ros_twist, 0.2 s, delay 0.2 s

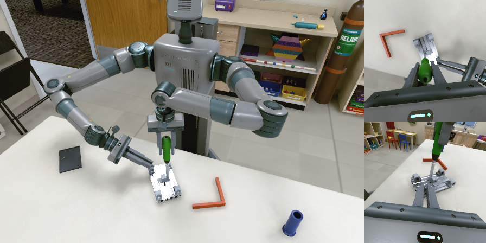R 496 -5 62, -11 88 -46, 99 13 0, 10. L 505 86 185, 1 0 -100, 43 -90 1, 36. Base. Camera 1135 379 889, -73 -27 -63, -35 94 1

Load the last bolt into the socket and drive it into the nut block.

right_twist: {linear: {x: 0.000, y: 0.000, z: 0.000}, angular: {x: 0.00, y: 0.00, z: 0.00}}
right_gripper: {position: 0.010}
left_twist: {linear: {x: -0.001, y: -0.003, z: 0.114}, angular: {x: 0.00, y: 0.00, z: 0.00}}
left_gripper: {position: 0.026}
cmd_vel: {linear: {x: 0.000, y: 0.000}, angular: {z: 0.00}}
